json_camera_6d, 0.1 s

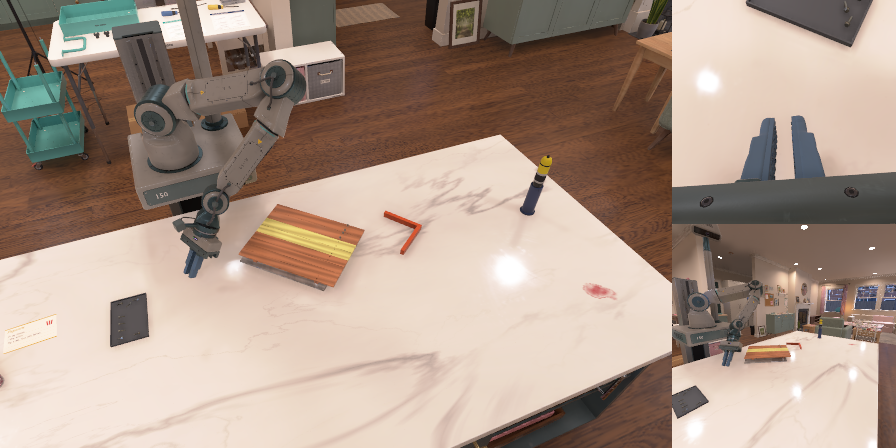R -406 133 1263, -38 89 25, -76 -46 46, 12. Base. Camera 1047, -1 -71 -70
{"arm": {"position": [-0.406, 0.133, 1.263], "rotation": [-0.525, 0.016, -0.851, -0.759, -0.460, 0.460], "gripper": 0.012}, "base": [0.000, 0.000, 0.000]}

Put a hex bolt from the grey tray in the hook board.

{"arm": {"position": [-0.460, 0.145, 1.249], "rotation": [-0.464, -0.102, -0.880, -0.765, -0.456, 0.456], "gripper": 0.012}, "base": [0.000, 0.000, 0.000]}
